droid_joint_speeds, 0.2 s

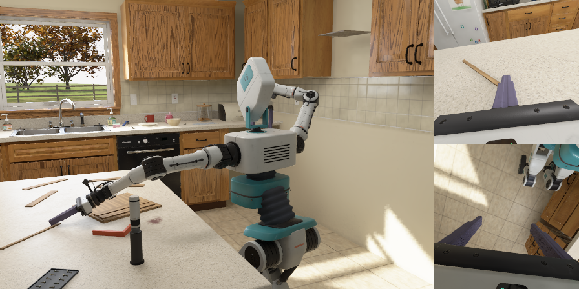R joints -13 136 36 90 -44 103 -154, 382 -334 311, 0 0 -100, 1 100 0, 128. L joints 51 89 -79 75 18 -52 -73, 383 873 18, 24 88 -41, 97 -26 1, 0. Torso joints 203. Base. Camera -1280 1254 594, 79 -59 -16, -60 -80 -1

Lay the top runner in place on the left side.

[0.00, 0.00, 0.00, 0.00, 0.00, 0.00, 0.00, 0.00, -0.11, 0.26, -0.08, 0.41, -0.07, -0.09, 0.27, 1.00, 0.000, 0.000, 0.000, 0.00]
